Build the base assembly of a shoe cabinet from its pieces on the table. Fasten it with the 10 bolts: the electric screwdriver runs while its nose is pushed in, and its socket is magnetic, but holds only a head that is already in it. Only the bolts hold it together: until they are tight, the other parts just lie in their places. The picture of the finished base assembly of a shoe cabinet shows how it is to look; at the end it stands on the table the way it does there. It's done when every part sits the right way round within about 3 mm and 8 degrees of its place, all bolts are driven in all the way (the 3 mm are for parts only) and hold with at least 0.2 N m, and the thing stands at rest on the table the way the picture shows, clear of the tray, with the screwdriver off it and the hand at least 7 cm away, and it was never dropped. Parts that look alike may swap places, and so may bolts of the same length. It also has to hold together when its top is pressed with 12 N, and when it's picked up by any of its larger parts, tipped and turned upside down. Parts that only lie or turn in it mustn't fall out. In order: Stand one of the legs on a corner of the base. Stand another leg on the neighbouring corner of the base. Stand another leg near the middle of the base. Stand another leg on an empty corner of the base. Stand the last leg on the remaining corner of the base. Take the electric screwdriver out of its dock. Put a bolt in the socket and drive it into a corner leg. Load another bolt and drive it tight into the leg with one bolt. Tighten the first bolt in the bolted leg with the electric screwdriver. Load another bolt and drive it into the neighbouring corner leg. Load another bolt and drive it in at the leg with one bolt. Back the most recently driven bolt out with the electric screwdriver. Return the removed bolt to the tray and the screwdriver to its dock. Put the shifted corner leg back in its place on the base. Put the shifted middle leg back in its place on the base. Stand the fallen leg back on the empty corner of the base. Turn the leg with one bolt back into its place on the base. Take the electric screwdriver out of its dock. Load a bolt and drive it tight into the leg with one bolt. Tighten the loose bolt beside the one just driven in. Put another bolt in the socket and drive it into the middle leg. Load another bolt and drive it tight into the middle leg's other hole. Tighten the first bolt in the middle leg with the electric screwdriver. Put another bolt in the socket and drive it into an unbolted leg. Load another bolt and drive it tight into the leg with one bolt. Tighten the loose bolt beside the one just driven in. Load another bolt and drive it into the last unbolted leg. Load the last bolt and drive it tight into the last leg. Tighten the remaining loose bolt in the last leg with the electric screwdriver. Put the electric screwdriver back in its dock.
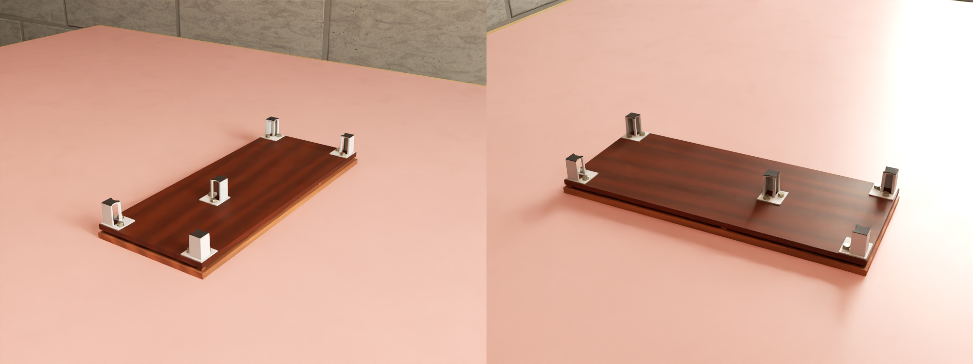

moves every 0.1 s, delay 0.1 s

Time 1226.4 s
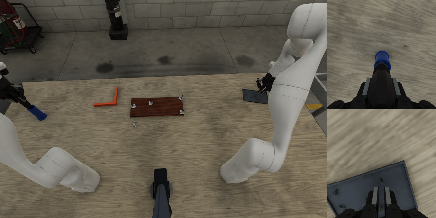C557 R650690408499600500588501452008e606559366 L322653369499600506596499528028e367536310

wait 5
L501501500
L501503500
L500504500
L500504500
L500504500
L500504501
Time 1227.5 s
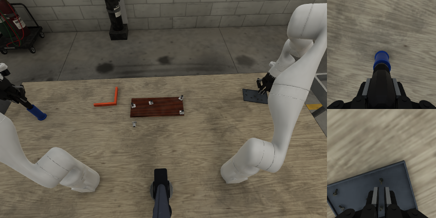C557 R650690408499600500588501452008e606559366 L323655369499600506596499528028e367536311

L499504501
L499504501
L500499500500500500500
L499498501
hold
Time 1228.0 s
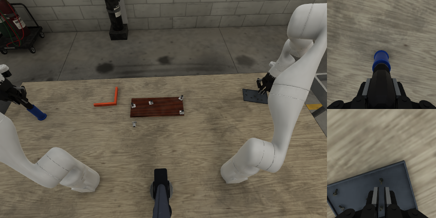C557 R650690408499600500588501452008e606559366 L323656368500600505596498528028e366536311

hold
hold
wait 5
L499500501501500501527
hold
hold
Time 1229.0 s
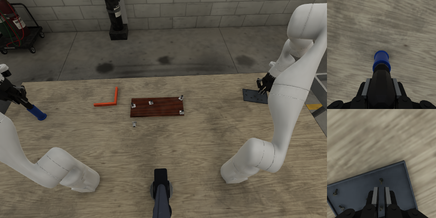C557 R650690408499600500588501452008e606559366 L322656369500600506596499528038e366536311

hold
L501499500
L500494500
L500488500
L500480500
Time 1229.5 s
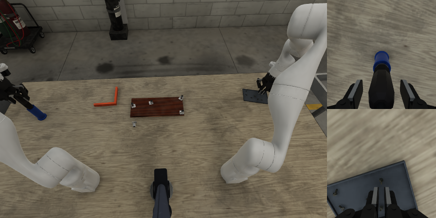C557 R650690408499600500588501452008e606559366 L322655369499600506596499528055e366536311

L500472500
L500465500
L500463500
L500467500
L500474500
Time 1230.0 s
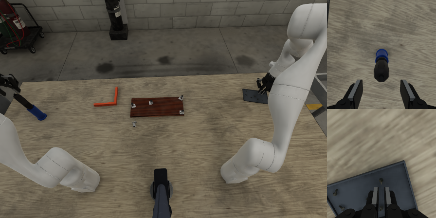C557 R650690408499600500588501452008e606559366 L323636369499600506596499528055e373532307

L500483500
L500490501
hold
hold
hold
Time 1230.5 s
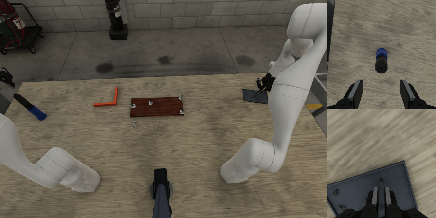C557 R650690408499600500588501452008e606559366 L323631369499600506596499528055e374531306

L500500500
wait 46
L500500500500500500471
L504501500
L510503500
L520506502
L530509503
L540513504499500500500
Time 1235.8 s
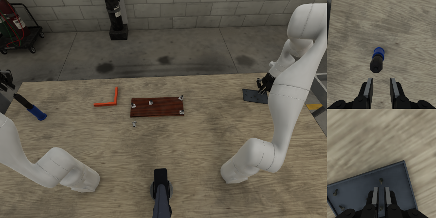C557 R650690408499600500588501452008e606559366 L329633369500600506596499528026e377530305

L546515504
L550516504
L550516504500500500500
L552517505499500499500
L552517506
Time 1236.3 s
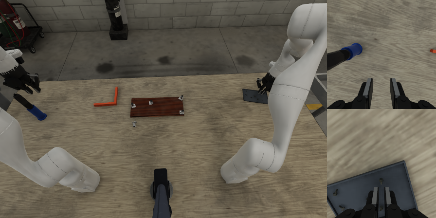C557 R650690408499600500588501452008e606559366 L351641371500600505596499528026e386527305

L553517506
L552516505
L552516505499500500500e508500506
L551516505
L552517505
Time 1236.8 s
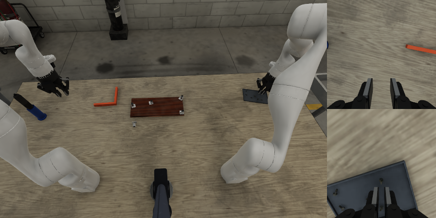C557 R650690408499600500588501452008e606559366 L379650374500600504596499529026e393526307

L551516506
L552516507499501499500
L552517507
L552517506
L551515504500500500500
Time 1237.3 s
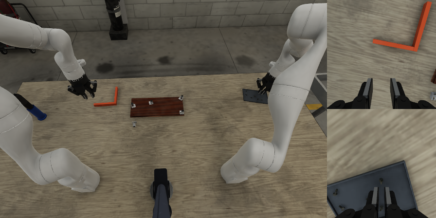C557 R650690408499600500588501452008e606559366 L406659377501600502596499528026e398528317

L551516504
L551518505499500499500
L550518506
L550516505
L548515505
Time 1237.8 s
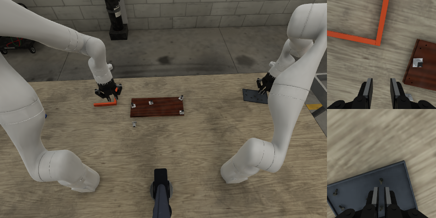C557 R650690408499600500588501452008e606559366 L434668380501600500596499529026e409532330

L543514504500500500500
L532511503
L521507502
L510503502
L504501500
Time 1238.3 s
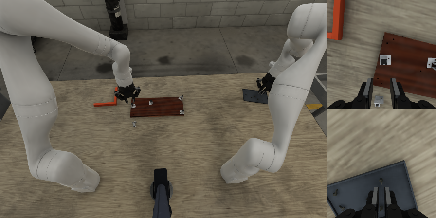C557 R650690408499600500588501452008e606559366 L453675381501600500596499529026e421538339

hold
hold
hold
L500499500
hold
hold
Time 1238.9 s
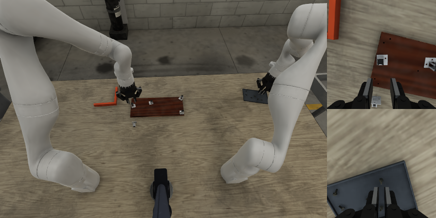C557 R650690408499600500588501452008e606559366 L454675381501600500596499529026e421538339

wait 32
L500500500500501500503
L500500501500504500503e494502504
L500500501499509500503
L499500502499515500496
L499501502500521500500
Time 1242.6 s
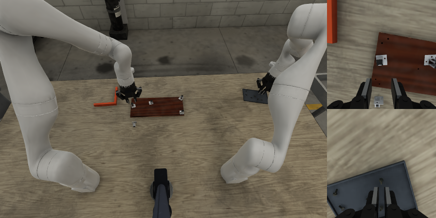C557 R650690408499600500588501452008e606559366 L454675382501600499598499519029e419538340

L500501503500525500500
L500501503500528500500
L499501504500529499500
L498503503500529500500
L498503503500529500500
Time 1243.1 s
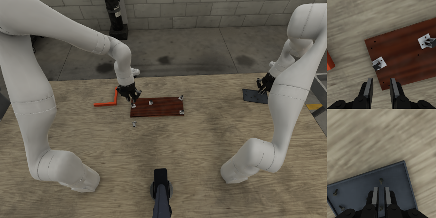C557 R650690408499600500588501452008e606559366 L454675383501600499596499470025e414540343

L500502503500529500500
L498502503500529500500
L499502503500529500500
L498502503500528500500
L499502503500528500500
